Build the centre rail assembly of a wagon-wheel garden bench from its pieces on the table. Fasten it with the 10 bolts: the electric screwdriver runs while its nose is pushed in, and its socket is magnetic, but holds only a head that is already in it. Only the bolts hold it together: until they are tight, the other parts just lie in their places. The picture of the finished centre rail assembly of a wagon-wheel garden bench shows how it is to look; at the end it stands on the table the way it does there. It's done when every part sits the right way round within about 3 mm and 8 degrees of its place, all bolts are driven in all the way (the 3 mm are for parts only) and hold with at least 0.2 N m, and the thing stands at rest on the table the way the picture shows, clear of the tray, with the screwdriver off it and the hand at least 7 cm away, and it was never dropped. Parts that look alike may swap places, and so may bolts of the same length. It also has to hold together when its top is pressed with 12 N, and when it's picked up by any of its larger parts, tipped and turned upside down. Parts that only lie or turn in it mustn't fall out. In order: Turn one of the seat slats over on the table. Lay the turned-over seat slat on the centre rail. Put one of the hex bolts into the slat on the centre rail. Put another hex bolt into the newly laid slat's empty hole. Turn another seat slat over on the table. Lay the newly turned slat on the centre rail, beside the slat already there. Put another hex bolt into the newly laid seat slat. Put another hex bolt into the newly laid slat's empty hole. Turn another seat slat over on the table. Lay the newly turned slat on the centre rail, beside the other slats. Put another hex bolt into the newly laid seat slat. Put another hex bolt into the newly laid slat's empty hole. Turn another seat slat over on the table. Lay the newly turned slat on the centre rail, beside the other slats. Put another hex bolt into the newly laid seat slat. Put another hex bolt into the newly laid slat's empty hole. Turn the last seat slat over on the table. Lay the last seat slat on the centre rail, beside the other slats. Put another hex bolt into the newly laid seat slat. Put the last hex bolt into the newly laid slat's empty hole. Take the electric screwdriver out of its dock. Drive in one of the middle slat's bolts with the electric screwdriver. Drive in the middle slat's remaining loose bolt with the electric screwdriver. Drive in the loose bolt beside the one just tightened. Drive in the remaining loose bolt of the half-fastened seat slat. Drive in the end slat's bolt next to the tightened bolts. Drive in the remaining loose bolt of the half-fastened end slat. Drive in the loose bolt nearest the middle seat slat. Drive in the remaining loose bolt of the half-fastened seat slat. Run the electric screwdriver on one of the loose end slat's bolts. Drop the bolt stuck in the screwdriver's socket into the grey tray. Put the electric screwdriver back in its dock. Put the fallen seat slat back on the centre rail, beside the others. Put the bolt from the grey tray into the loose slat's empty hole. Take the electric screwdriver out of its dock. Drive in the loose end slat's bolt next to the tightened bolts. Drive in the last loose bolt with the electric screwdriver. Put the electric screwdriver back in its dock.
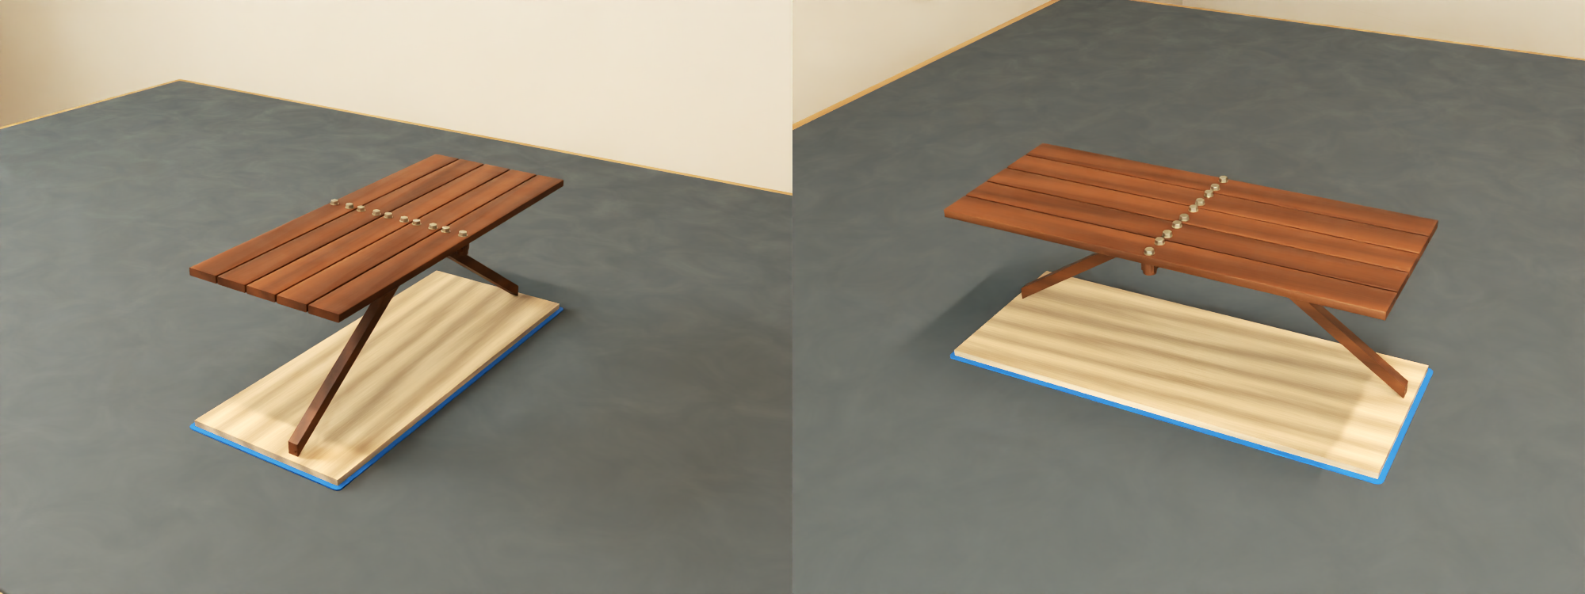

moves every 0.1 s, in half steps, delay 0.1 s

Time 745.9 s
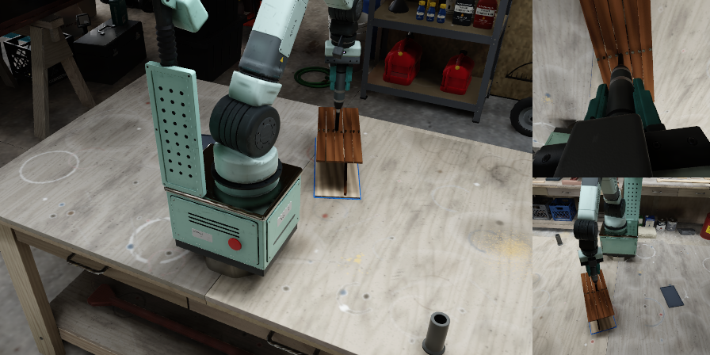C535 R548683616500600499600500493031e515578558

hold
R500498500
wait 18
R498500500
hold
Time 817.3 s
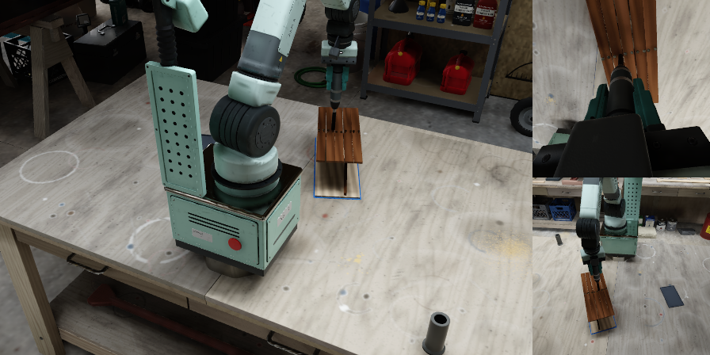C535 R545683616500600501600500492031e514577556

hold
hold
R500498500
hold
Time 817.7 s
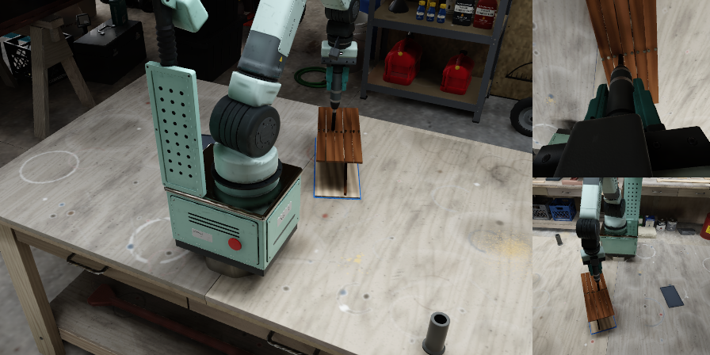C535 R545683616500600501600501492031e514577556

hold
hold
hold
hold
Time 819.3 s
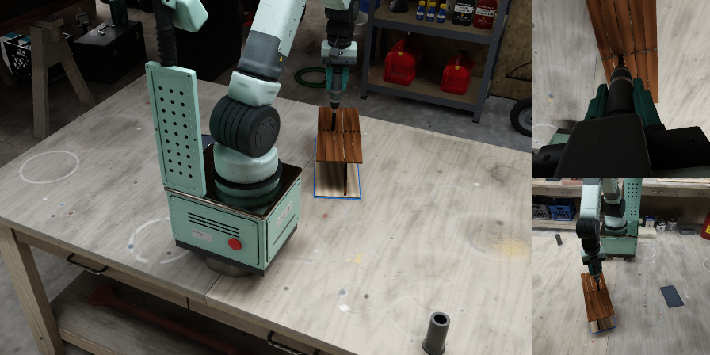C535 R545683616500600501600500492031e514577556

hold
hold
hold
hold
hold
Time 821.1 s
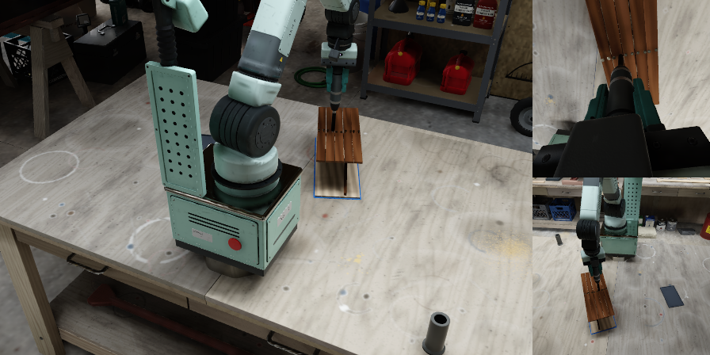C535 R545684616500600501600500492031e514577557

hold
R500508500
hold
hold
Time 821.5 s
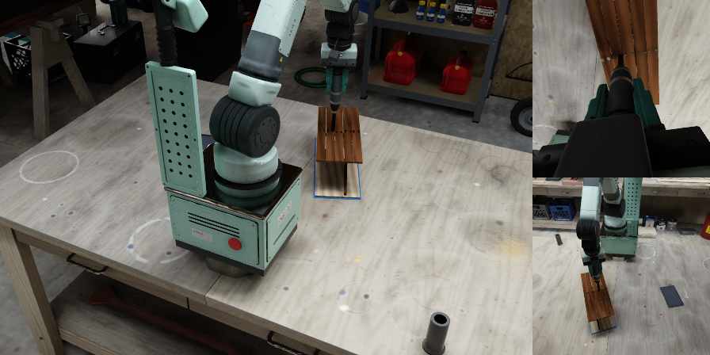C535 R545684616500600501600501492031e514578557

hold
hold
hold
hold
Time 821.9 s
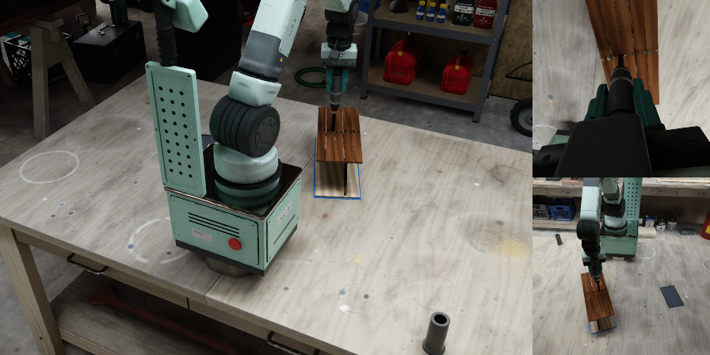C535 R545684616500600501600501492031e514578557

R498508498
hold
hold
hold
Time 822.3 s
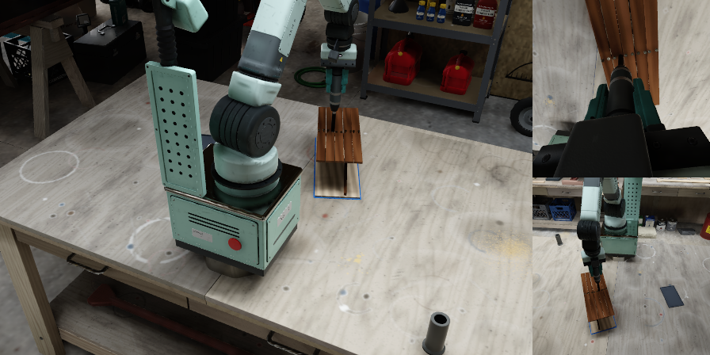C535 R545685616500600501600500492031e514578557

hold
hold
R500506498
hold
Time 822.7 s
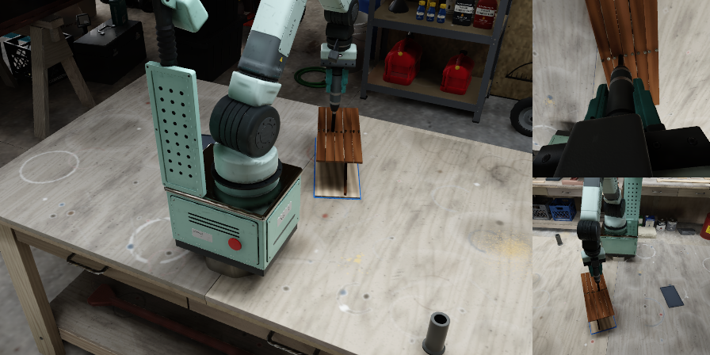C535 R545685616500600501600500492031e514578557

hold
R500506500
hold
R500508498
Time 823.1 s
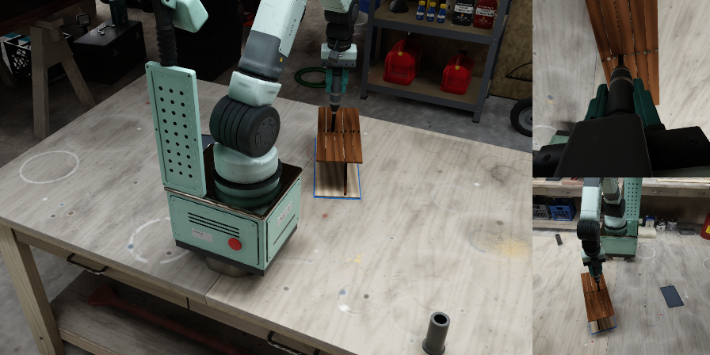C535 R545685616500600501600501492031e514578557

hold
hold
R500506500
hold
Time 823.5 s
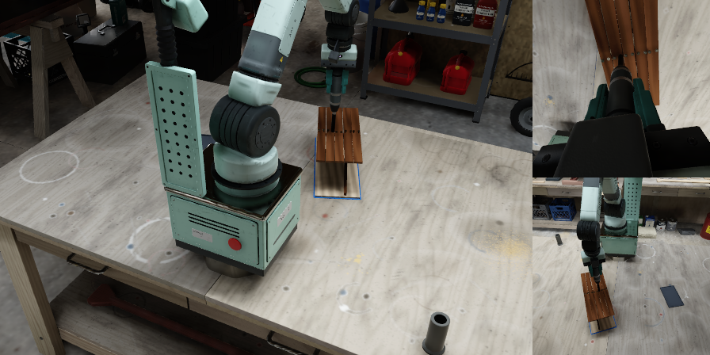C535 R545685616500600501600501492031e514578557

hold
R498506500
hold
R500508498
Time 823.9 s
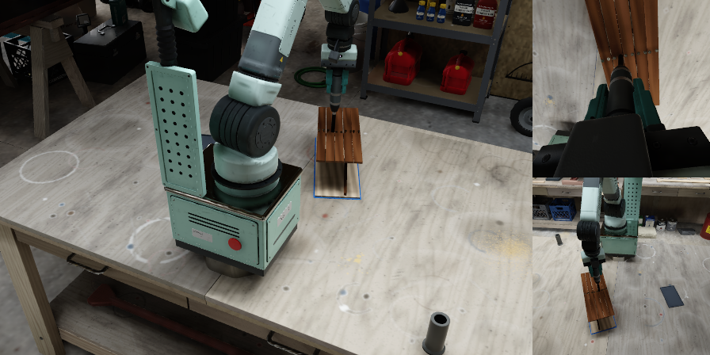C535 R545685616500600501600500492031e514578558

hold
R500508498
hold
hold
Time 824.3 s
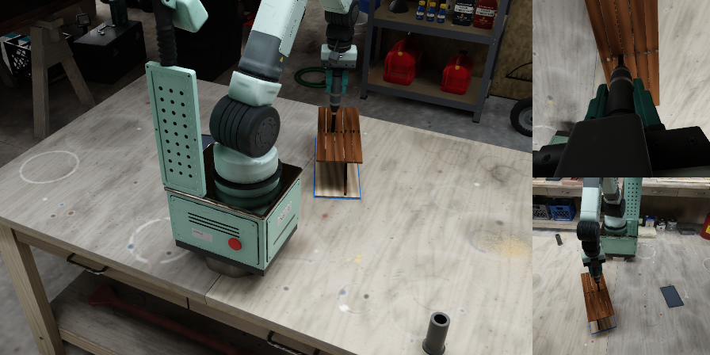C535 R545685616500600501600500493031e514578558

hold
hold
hold
hold
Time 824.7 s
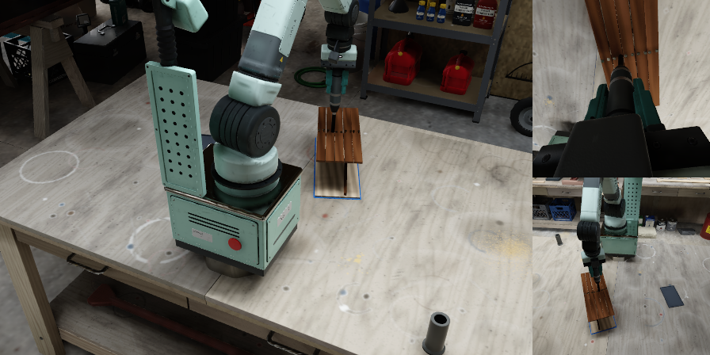C535 R545685616500600501600500493031e514578558

hold
hold
R498492500
R498472502
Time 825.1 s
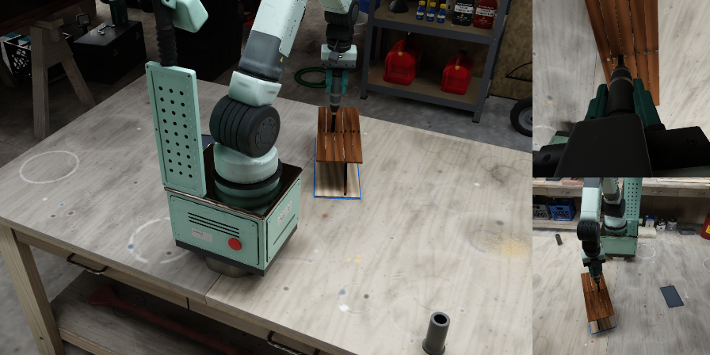C535 R545685616500600501600500493031e514578558

R495468505
R494476511500500498500
R489494514
R487502515
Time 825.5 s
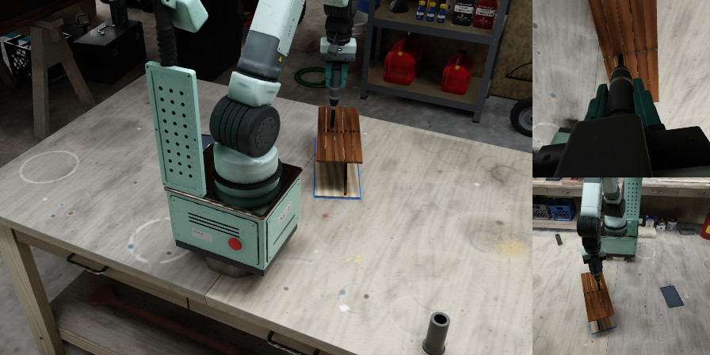C535 R544681617500600501600500492031e513577556

R490502510
hold
hold
hold
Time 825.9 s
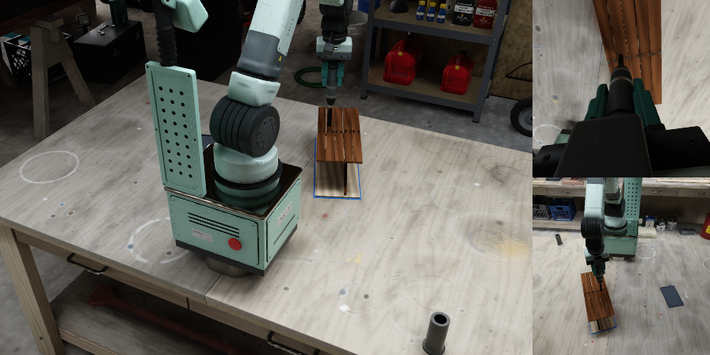C535 R542681619501600501600499492031e512577558

hold
hold
hold
hold
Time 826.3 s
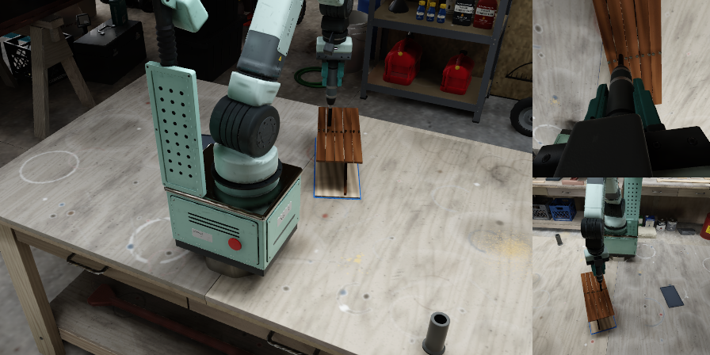C535 R542681619501600501600499492031e512577558

hold
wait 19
R500500498
R499500496
R498500492
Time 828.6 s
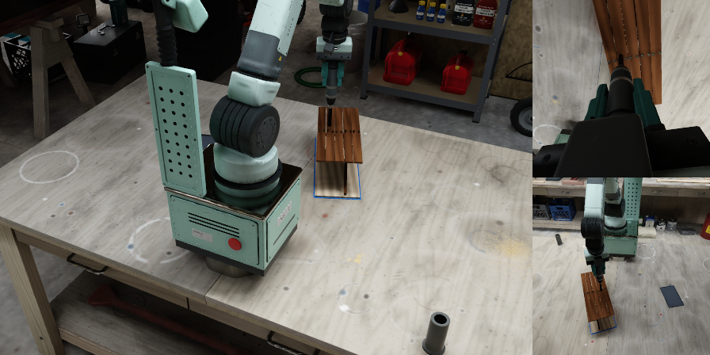C535 R542681619501600501600499492031e512577558

R498500490500500502500
R498502488
R498504490
R496504493
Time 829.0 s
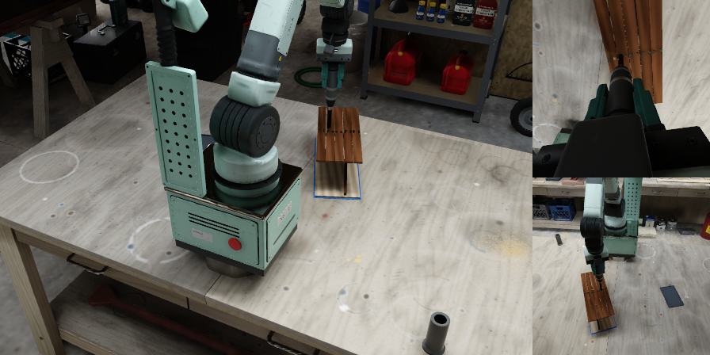C535 R542682617500600501600500493031e512576557

hold
R500498498
hold
hold
R500500500
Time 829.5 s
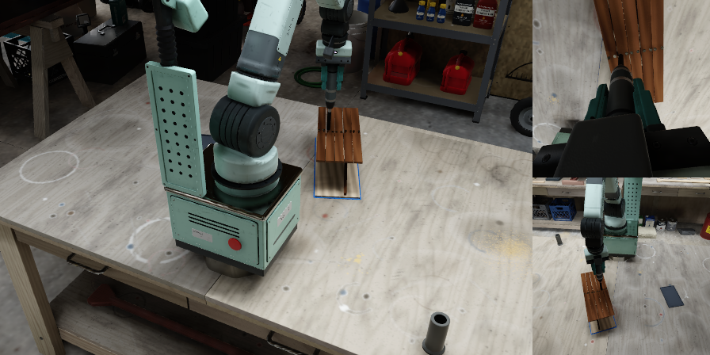C535 R542682616500600501600500492031e512576556

hold
R500502500
hold
R500498500
hold
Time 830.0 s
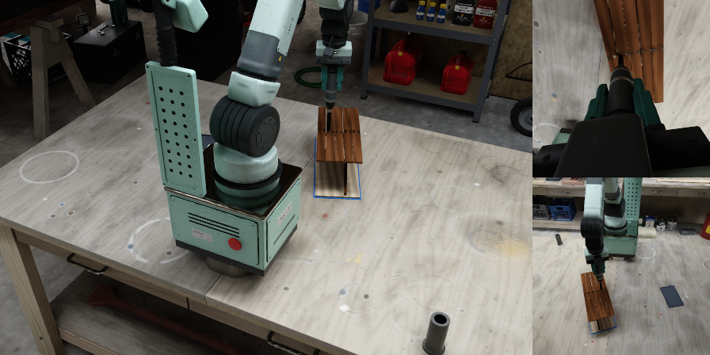C535 R542683616500600501600500492031e512576556

hold
hold
hold
hold
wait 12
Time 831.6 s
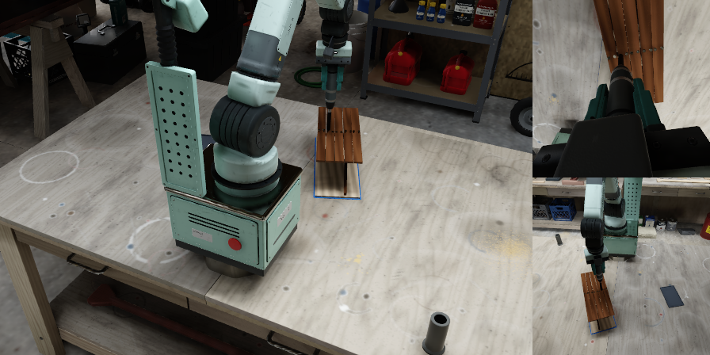C535 R542683616500600501600500492031e512576556

hold
hold
R500496500
R500494502498500500500
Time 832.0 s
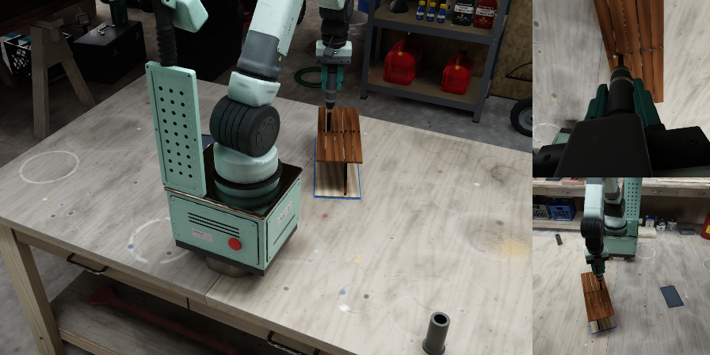C535 R542683616500600501600500492031e512576556

R501494504
R499496504
hold
hold
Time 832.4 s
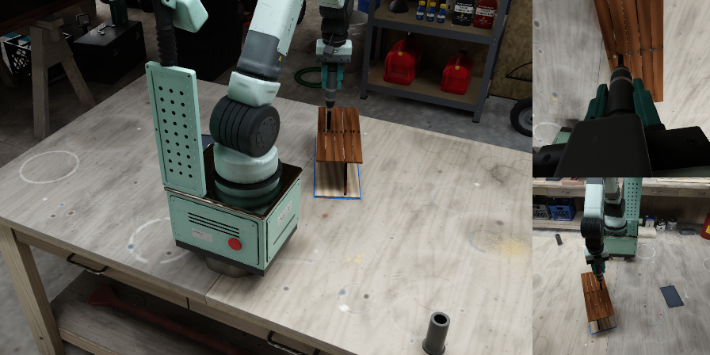C535 R542682617500600500600500492031e512577557

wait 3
R500500498
hold
R500500500
R500500502
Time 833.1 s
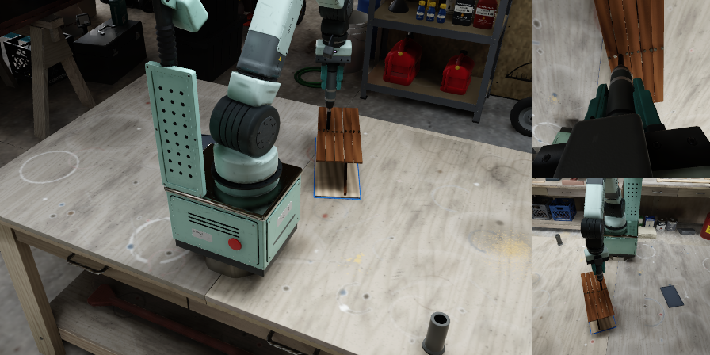C535 R541682617500600500600500492031e512577557

R500502502
R500502500
hold
R500498500
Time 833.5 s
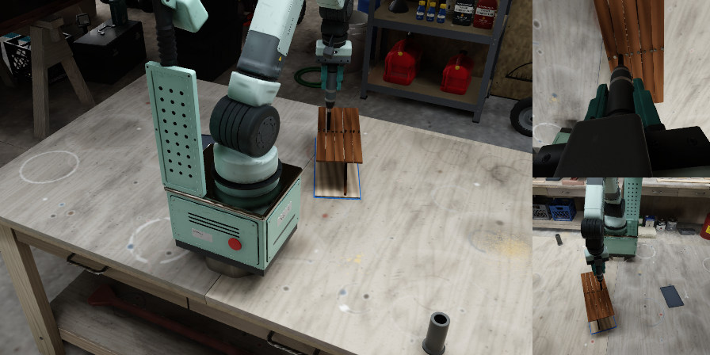C535 R541683617500600500600500492031e512577557

hold
hold
hold
hold
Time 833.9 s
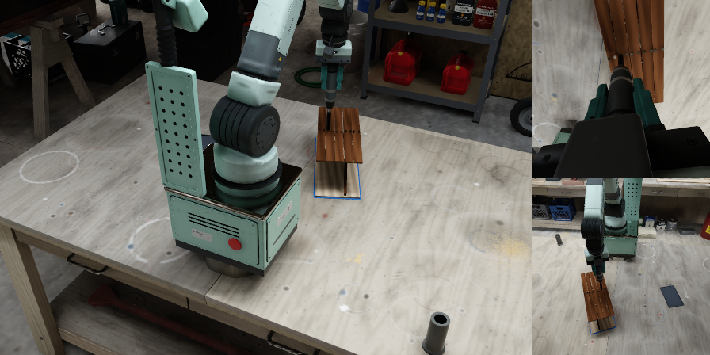C535 R541683617500600500600500492031e512577557

hold
hold
hold
hold
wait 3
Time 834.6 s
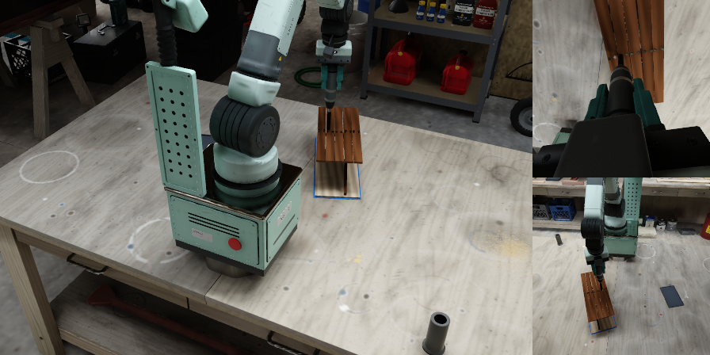C535 R542683617500600500600500492031e512577557

hold
hold
hold
hold
hold
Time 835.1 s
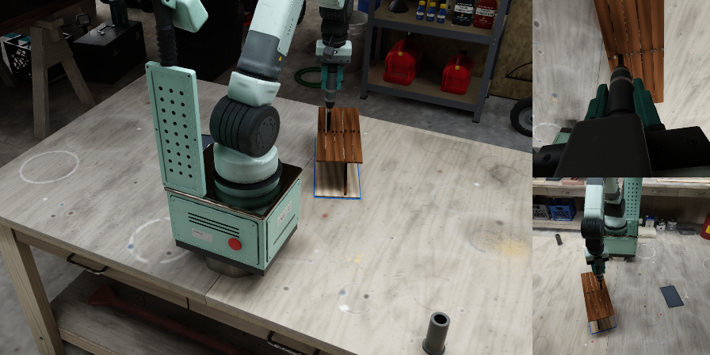C535 R542683617500600500600500492031e512577557

hold
hold
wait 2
R500502498
hold
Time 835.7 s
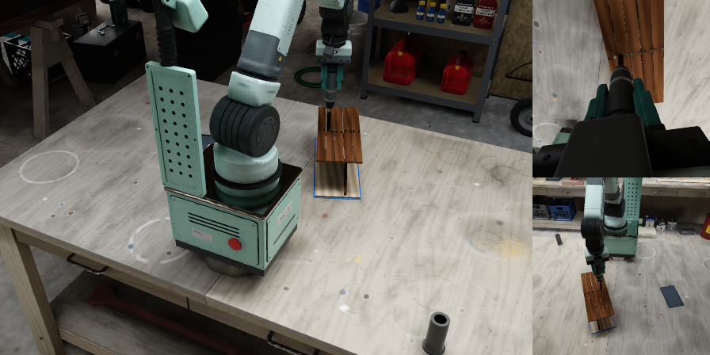C535 R541683617500600500600500492031e512577557

R500504498
hold
R500506498
R500506498
R500508498
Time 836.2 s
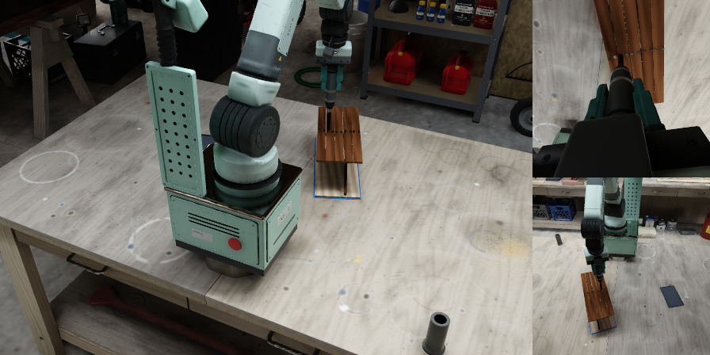C535 R541683617500600500600500492031e512577557

hold
R500508498
R500508498
hold
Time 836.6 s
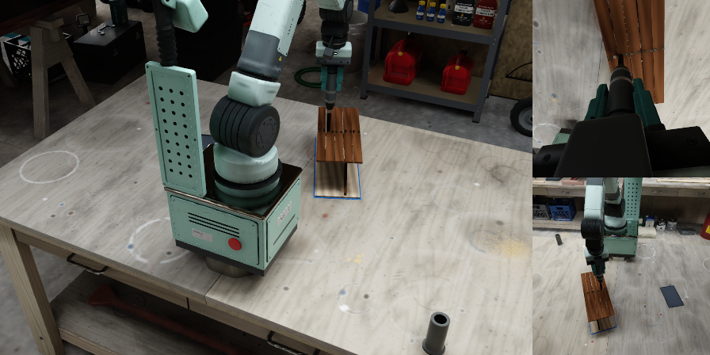C535 R541684617500600500600500493031e512577557

R500506500
hold
hold
hold
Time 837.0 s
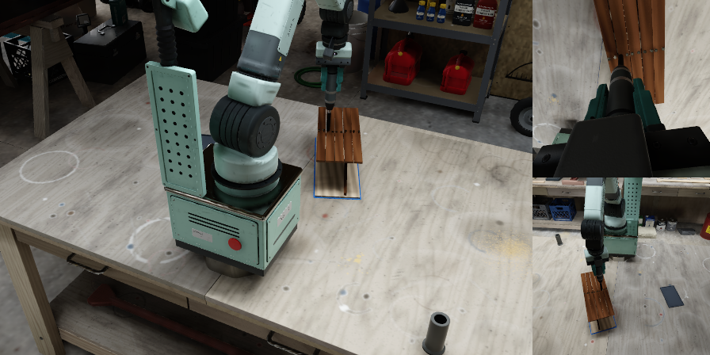C535 R541684617499600500600501493031e512577557

R500506500
hold
hold
R500508500
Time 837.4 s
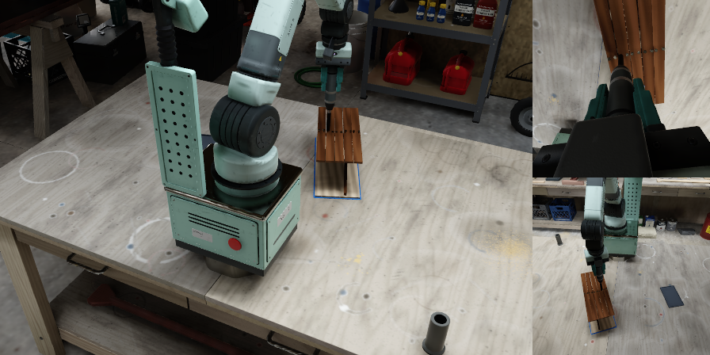C535 R541684617499600500600501493031e512577558

hold
hold
R498506498
hold
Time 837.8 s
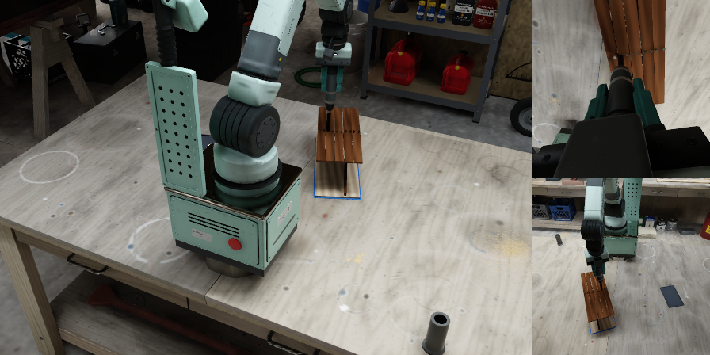C535 R541684617499600500600501492031e513577558

R500508500
R500508500
hold
hold
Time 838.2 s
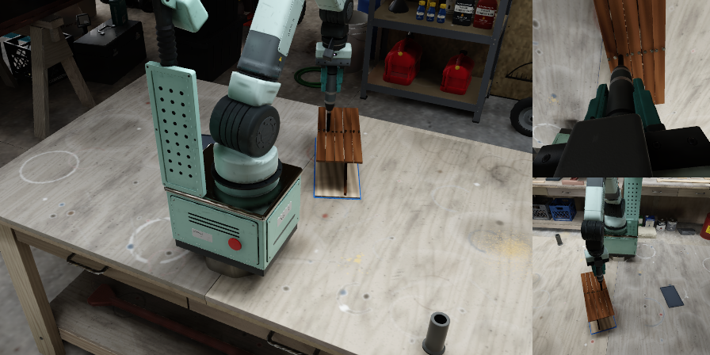C535 R541685617500600500600500492031e512577558

hold
hold
R500508500
hold
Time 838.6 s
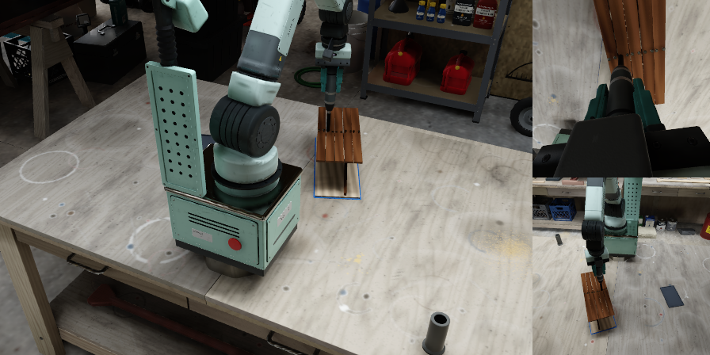C535 R541685617500600500600500492031e512577558

hold
hold
R500508500
R500508498
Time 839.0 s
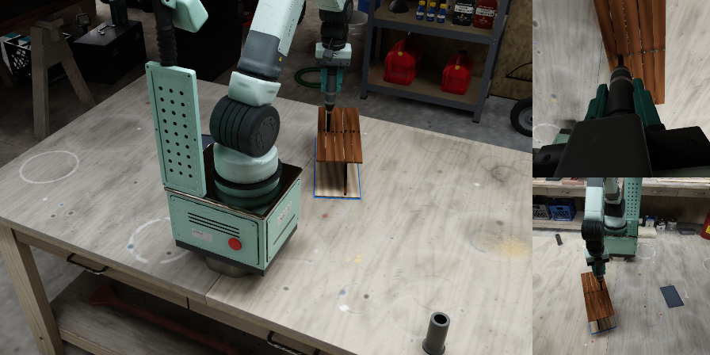C535 R541685617500600500600500492031e513577558

R498508498
hold
R500508500
R500508500
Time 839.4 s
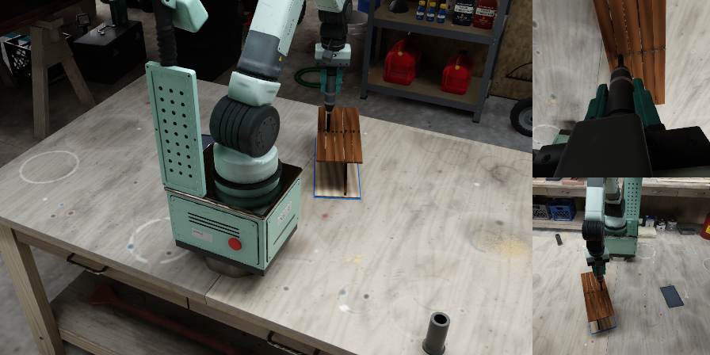C535 R541685617500600500600500492031e512577558

hold
hold
hold
R500508498
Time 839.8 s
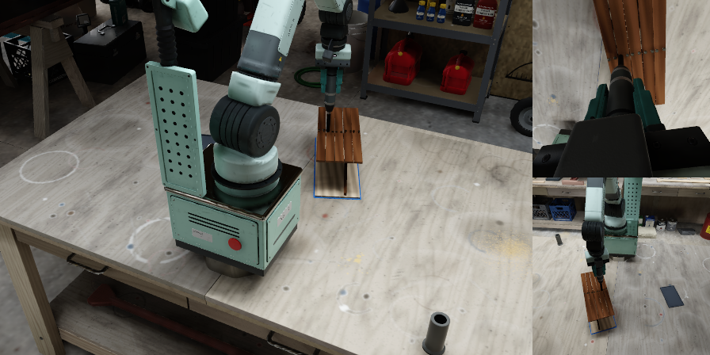C535 R541685617500600500600500492031e513578558

hold
R500508500
hold
hold
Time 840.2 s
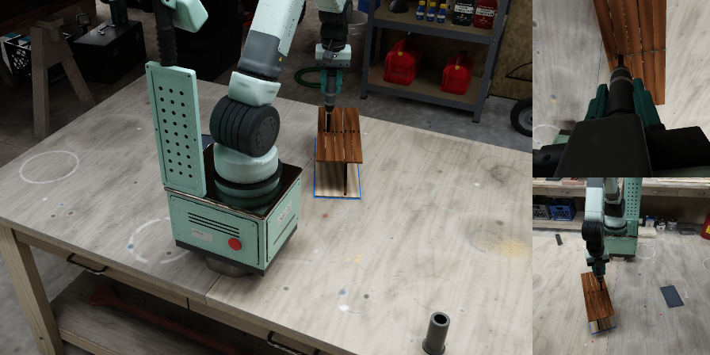C535 R541685617500600500600500492031e513578558

hold
hold
R500498498
R500480498
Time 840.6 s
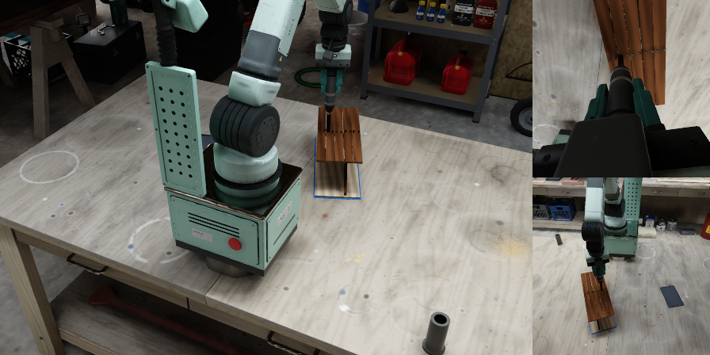C535 R541685617500600500600500493031e513577558

R498468500
R495472507
R493486514500498498500
R493498516
